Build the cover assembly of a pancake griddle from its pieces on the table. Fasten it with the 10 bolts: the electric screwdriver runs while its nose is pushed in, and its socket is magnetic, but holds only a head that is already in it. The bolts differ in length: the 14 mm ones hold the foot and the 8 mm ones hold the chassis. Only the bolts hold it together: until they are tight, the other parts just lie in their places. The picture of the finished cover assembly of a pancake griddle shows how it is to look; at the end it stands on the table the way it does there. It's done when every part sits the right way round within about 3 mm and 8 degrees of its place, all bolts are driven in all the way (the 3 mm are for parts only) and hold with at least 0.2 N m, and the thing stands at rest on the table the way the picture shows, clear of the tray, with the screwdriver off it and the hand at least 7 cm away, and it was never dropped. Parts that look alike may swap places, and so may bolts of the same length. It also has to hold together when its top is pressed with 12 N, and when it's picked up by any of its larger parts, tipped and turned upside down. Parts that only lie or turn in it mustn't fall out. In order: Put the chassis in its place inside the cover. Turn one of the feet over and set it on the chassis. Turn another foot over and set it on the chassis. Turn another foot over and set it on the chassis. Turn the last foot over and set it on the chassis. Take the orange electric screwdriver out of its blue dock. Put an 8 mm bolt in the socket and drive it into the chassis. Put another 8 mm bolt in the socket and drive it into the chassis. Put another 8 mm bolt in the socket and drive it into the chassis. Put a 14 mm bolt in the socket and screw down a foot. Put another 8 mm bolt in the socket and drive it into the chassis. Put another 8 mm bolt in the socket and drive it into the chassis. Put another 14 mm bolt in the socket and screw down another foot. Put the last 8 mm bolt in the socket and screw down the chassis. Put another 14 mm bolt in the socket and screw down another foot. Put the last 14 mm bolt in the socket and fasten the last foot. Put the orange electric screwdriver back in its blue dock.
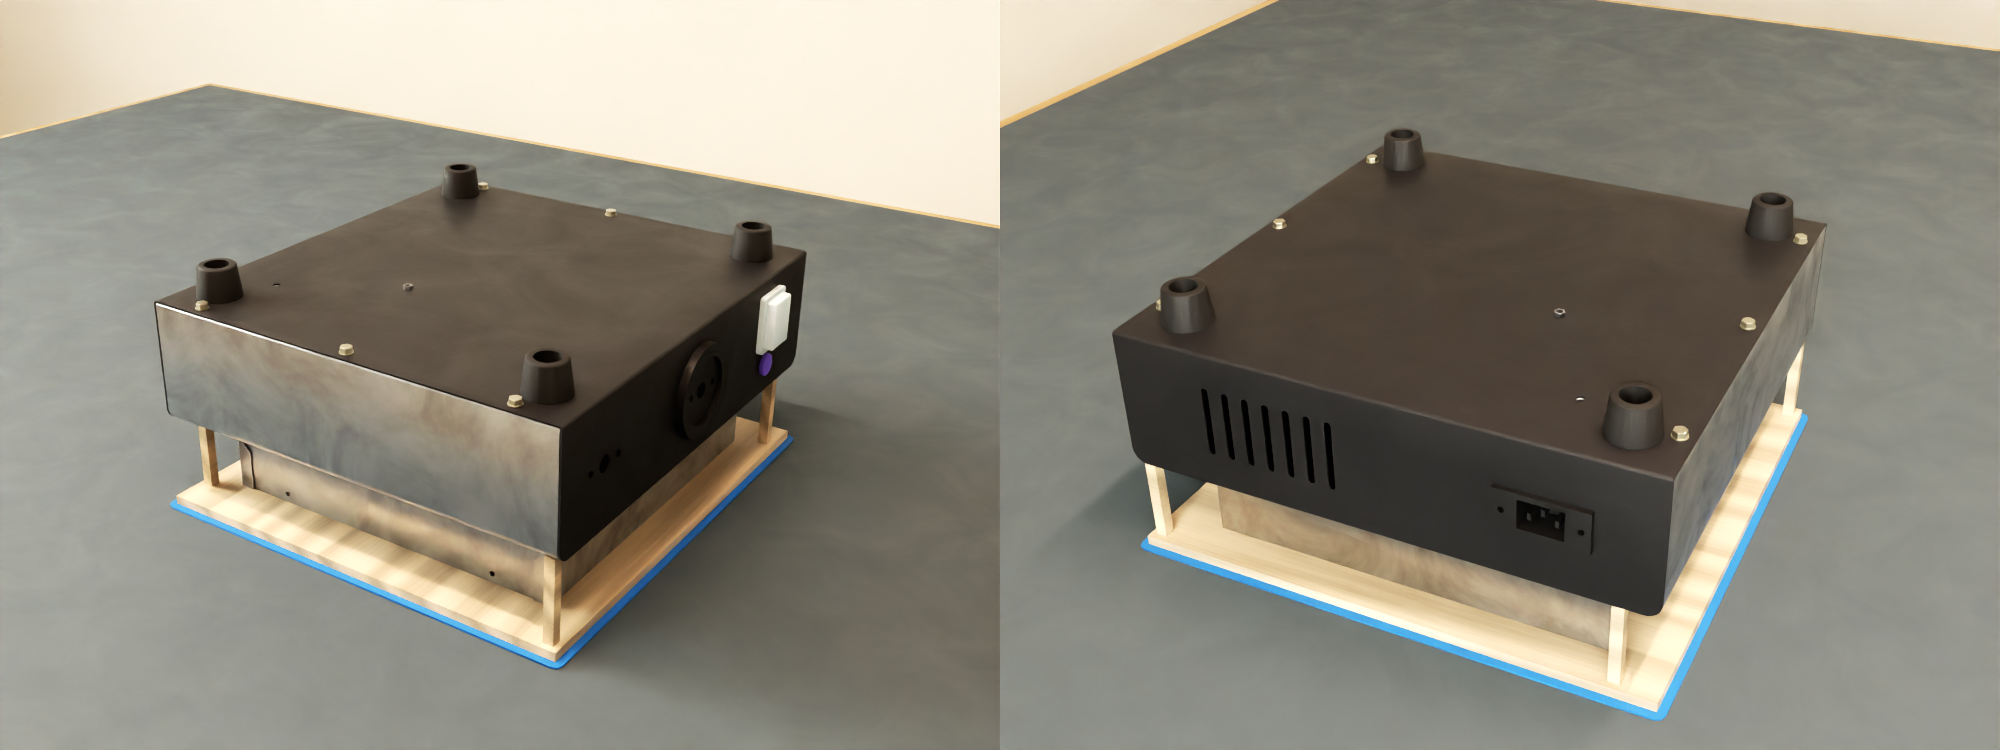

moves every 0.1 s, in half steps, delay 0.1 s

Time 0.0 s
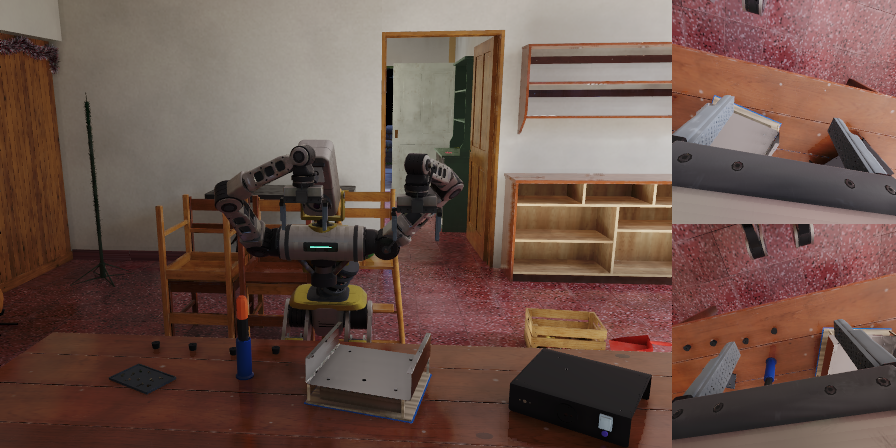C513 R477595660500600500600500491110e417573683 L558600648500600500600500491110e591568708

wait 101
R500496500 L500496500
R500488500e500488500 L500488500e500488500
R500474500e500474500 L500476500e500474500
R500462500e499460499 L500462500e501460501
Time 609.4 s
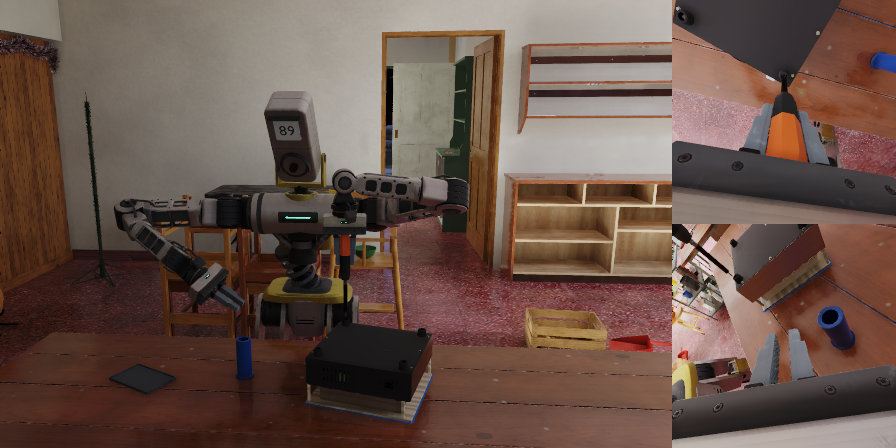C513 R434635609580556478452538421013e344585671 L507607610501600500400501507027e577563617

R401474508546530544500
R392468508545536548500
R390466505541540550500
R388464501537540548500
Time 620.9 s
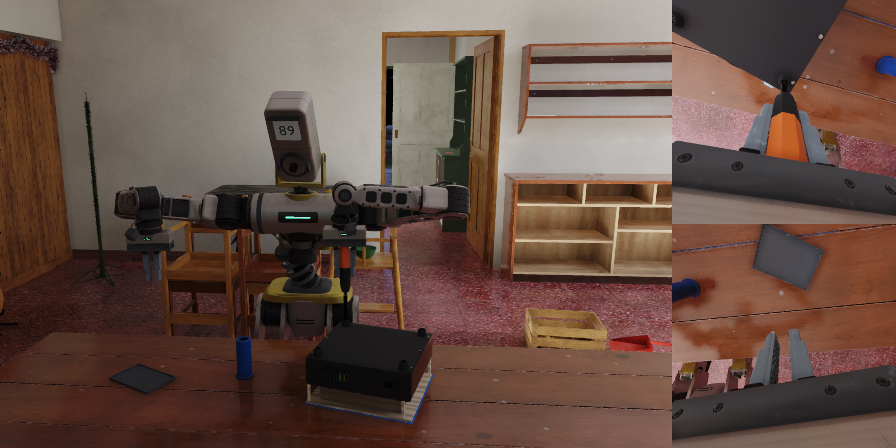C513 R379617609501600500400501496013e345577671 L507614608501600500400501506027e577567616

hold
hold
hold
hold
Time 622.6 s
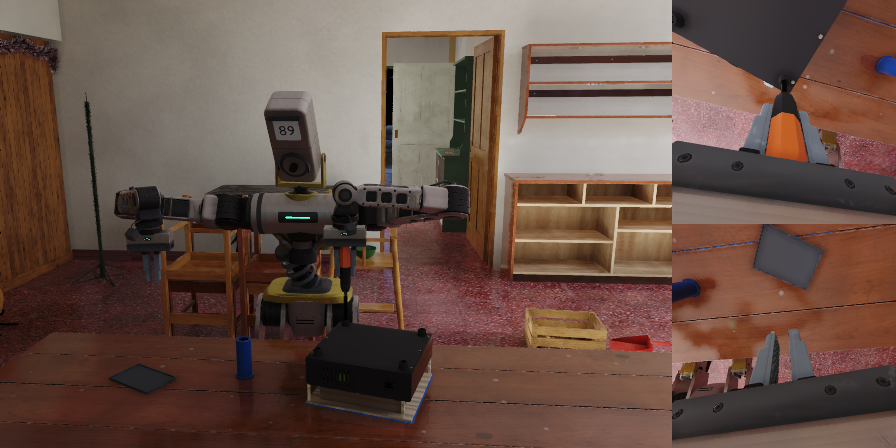C513 R379617609501600500400501496013e345577671 L507614608501600500400501506027e577567617

L492466500
L480460497
L459468490
L435484486
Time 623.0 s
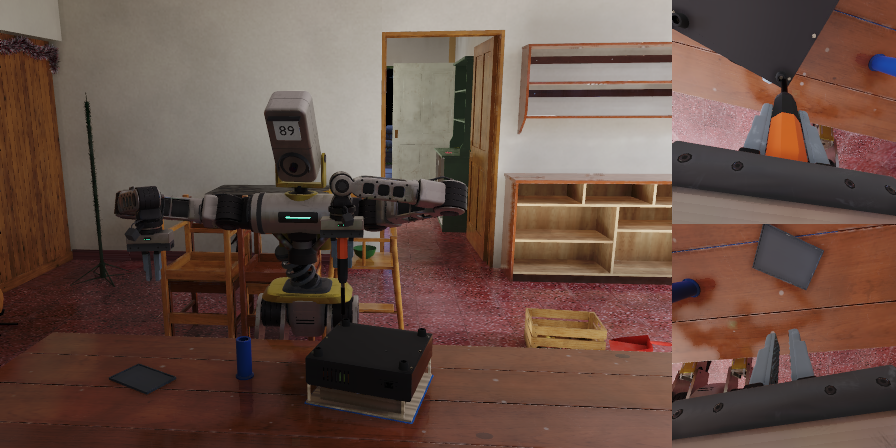C513 R379617609501600500400501496013e345577671 L504607608501600500400501507027e575564616

L415498480
L405506475499502501500e414484461
Re501498499 L403508475
L404504477
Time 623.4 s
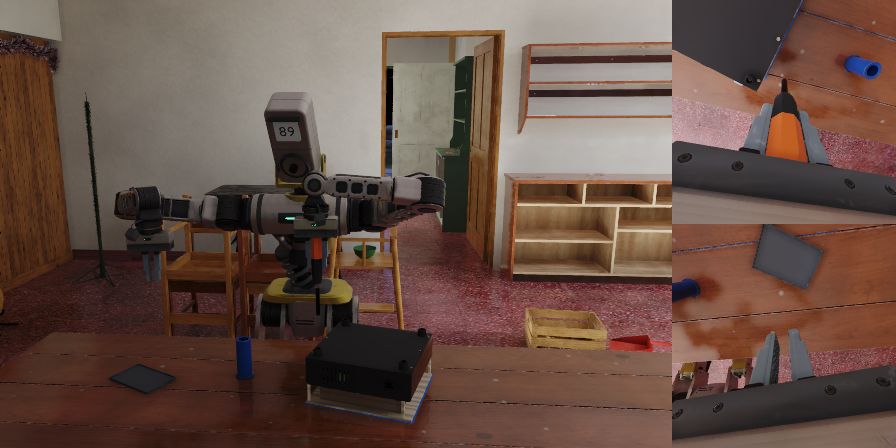C513 R379617609501600500400501496013e345577671 L488607604501600500400501507027e559560607

L404504477
R501502501501500501500 L403508475500502503500
L398512474
R500500500 L395514474
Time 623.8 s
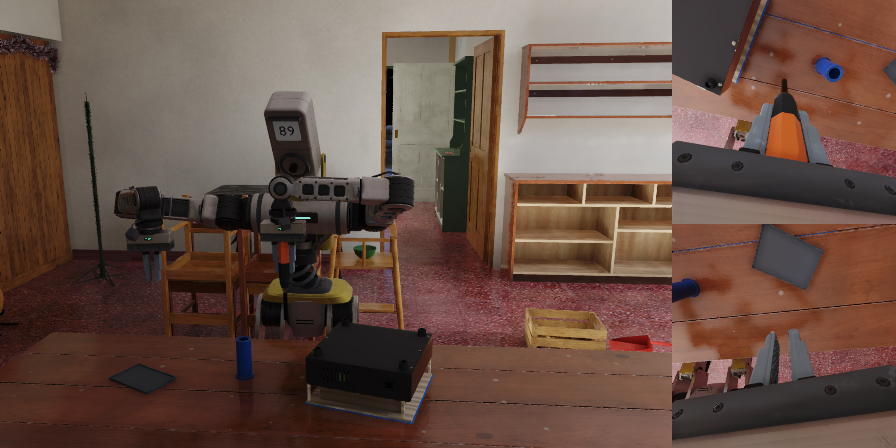C513 R379617609500600500400500496013e345577671 L465609599500600500400500508027e539558601

L401512477
L411508481
L434504487499502501500
L455500491
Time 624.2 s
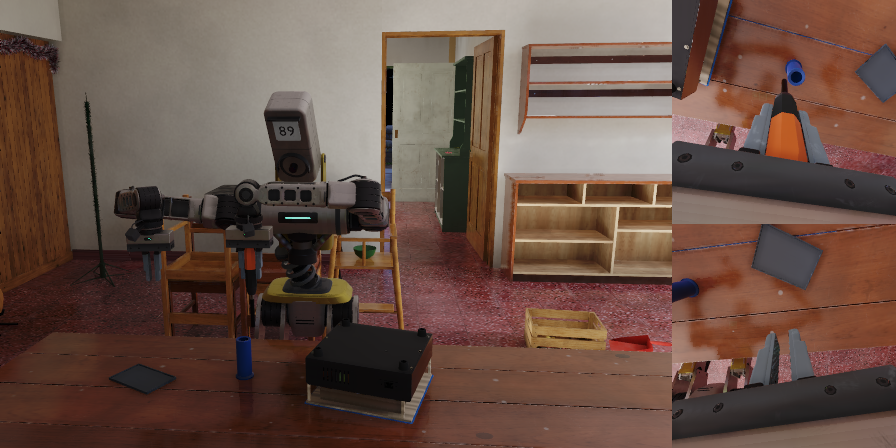C513 R379617609500600500400500496013e345576671 L445611594500600500400500509027e518560601

L476498493
hold
hold
hold
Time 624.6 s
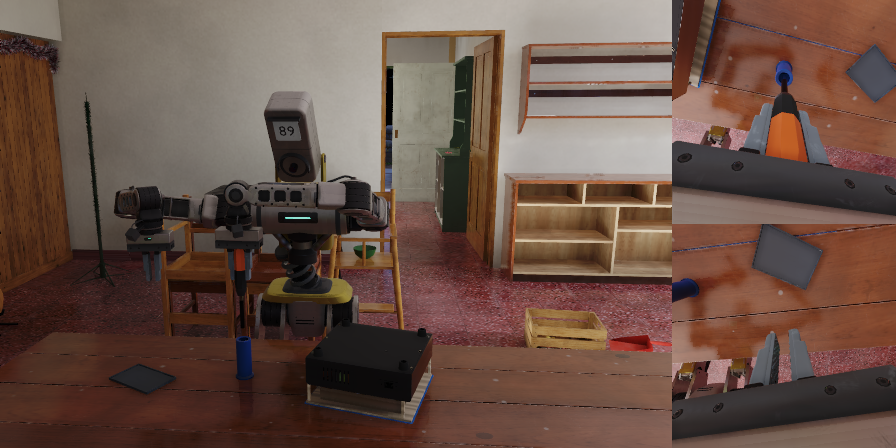C513 R379617609500600500400500496013e345576671 L440612593500600500400500509027e512561602

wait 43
L500500500
L499506501
L499516501
L499532501
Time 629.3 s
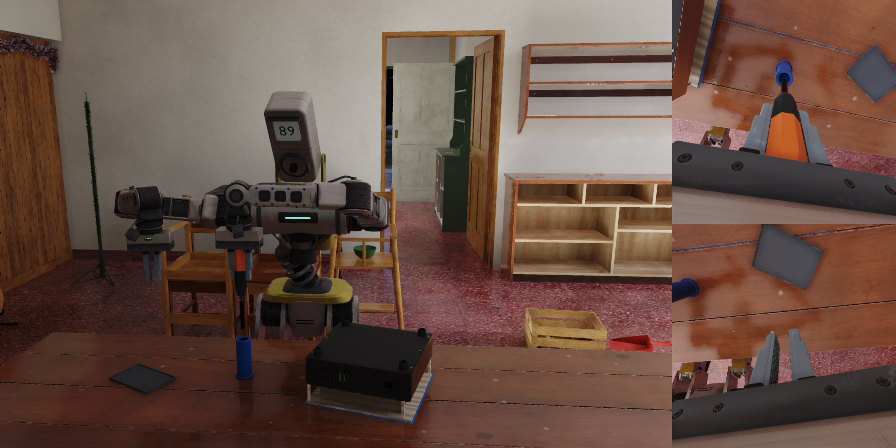C513 R379617609500600500400500496013e345576671 L440612593500600500400500509027e512561602

L500546500
L500560500
L501568499
L500572500
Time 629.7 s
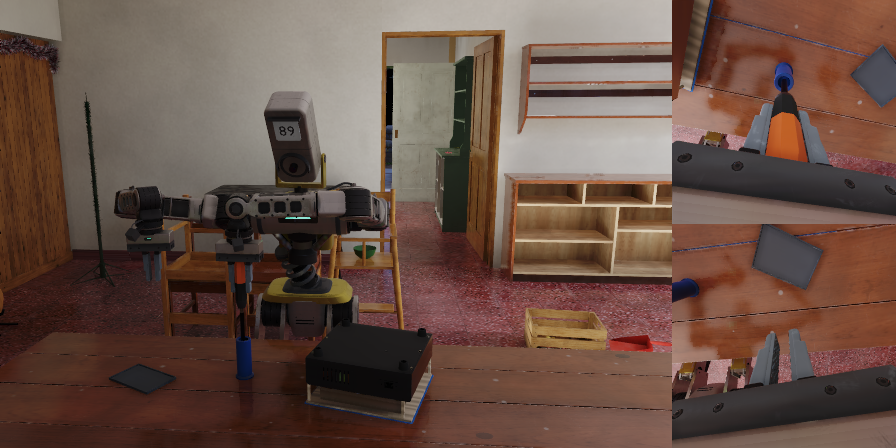C513 R379617609500600500400500496013e345576671 L440622593500600500400500509027e512566600

L499568501
L499560501
L500550500
L500536500
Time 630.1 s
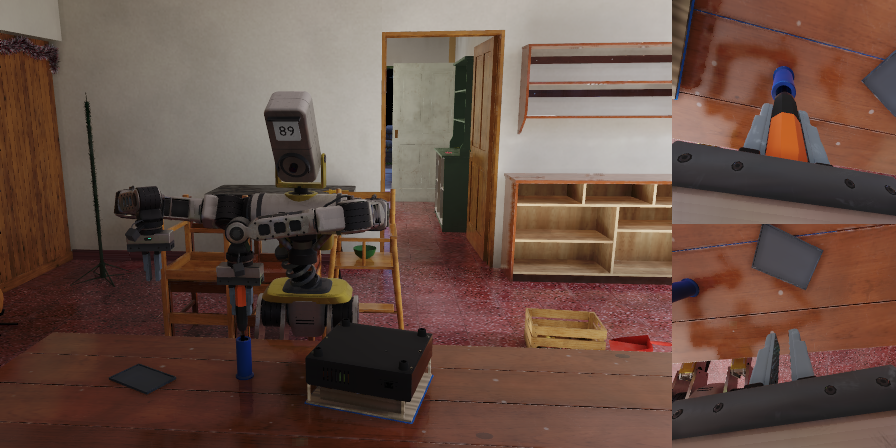C513 R379617609500600500400500496013e345576671 L440637593500600500400500509027e512573599

L501524501
L501514501
L501510501500500500505
L501506501
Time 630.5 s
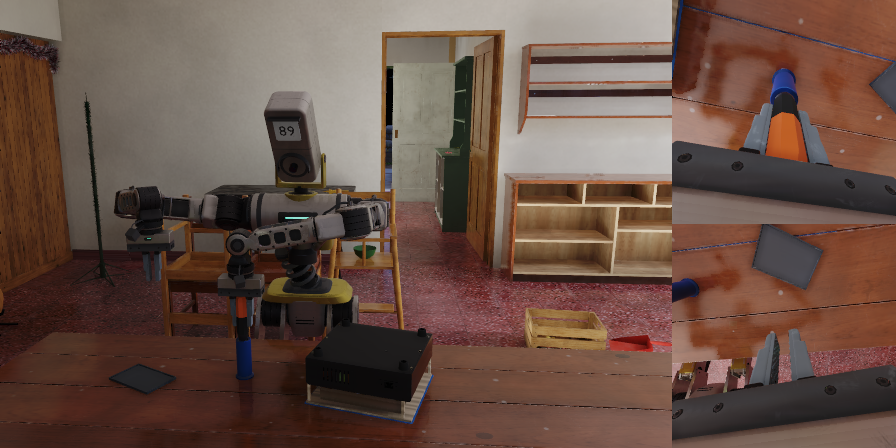C513 R379617609500600500400500496013e345576671 L440643594500600500400500509027e511576598

L500504500500500500520
hold
L499496501499500499507
L499482501
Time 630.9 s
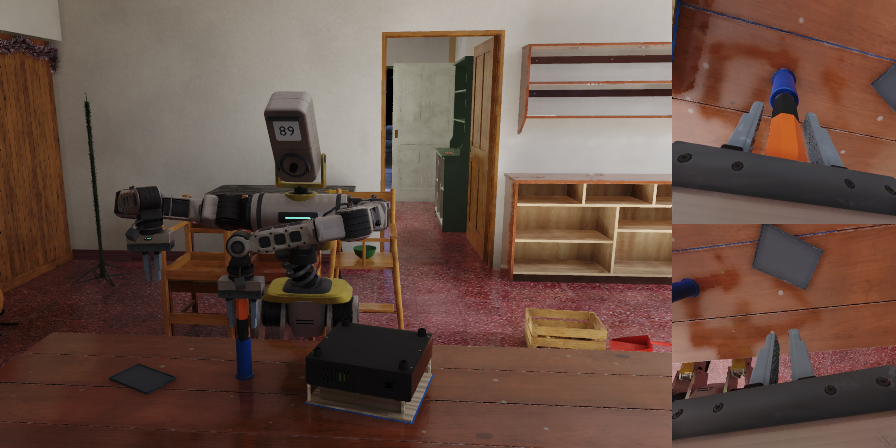C513 R379617609500600500400500496013e345576671 L440644594499600500400499509047e511577598

L499464501
L500442500
L500424500
L503420503
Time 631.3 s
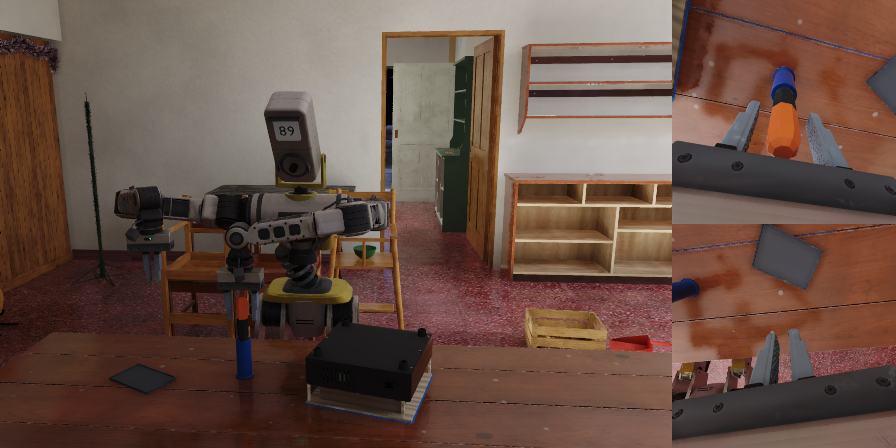C513 R379617609500600500400500496013e345576671 L440636594500600499400500509055e511573599

L504428504
L504446501
L501466499
L499484499
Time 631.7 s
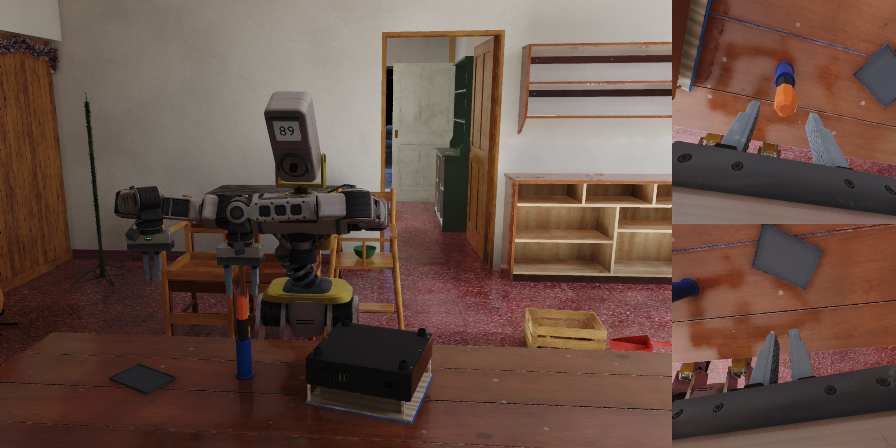C513 R379617609500600500400500496013e345576671 L441621594500600499400500509055e512566600

hold
L500500500
hold
hold
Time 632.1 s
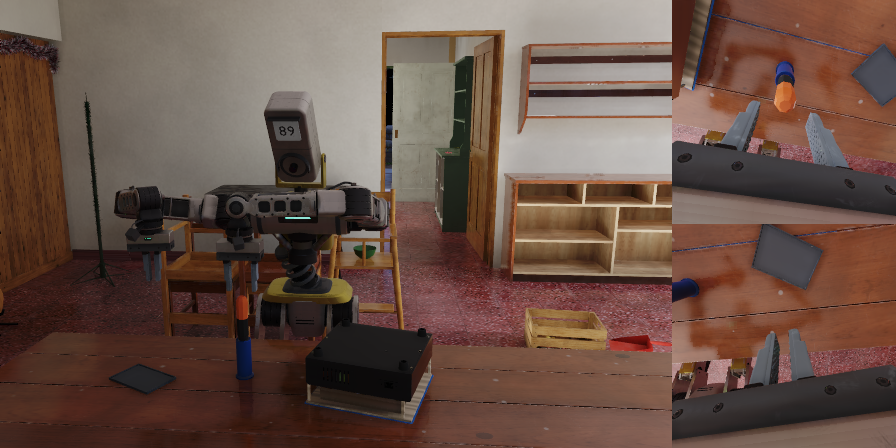C513 R379617609500600500400500496013e345576671 L440619594500600500400500509055e512565601

hold
hold
hold
hold
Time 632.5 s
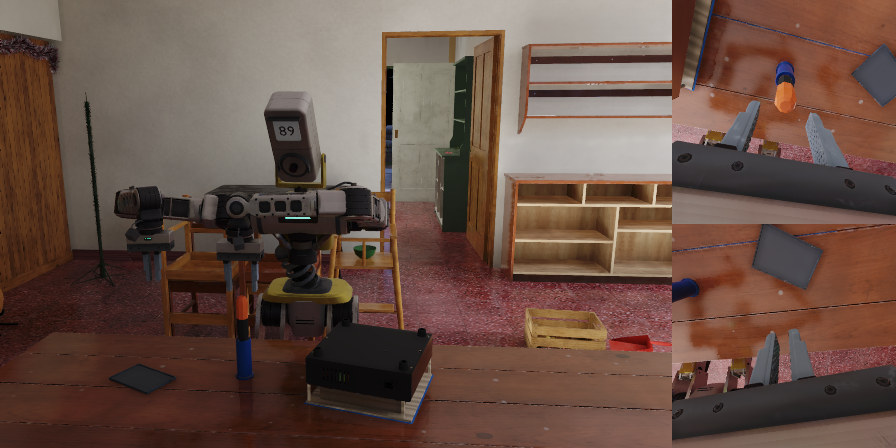C513 R379617609500600500400500496013e345576671 L441619594500600500400500509055e512565600

hold
hold
hold
hold
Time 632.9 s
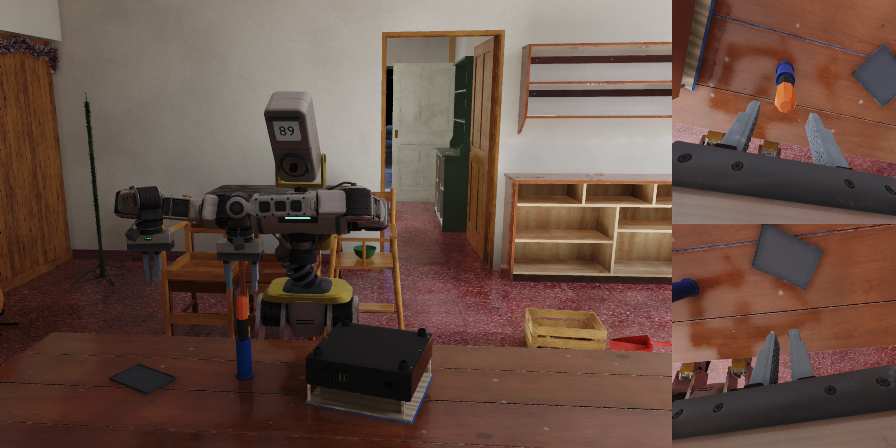C513 R379617609500600500400500496013e345576671 L441619594500600500400500509055e512565600

done
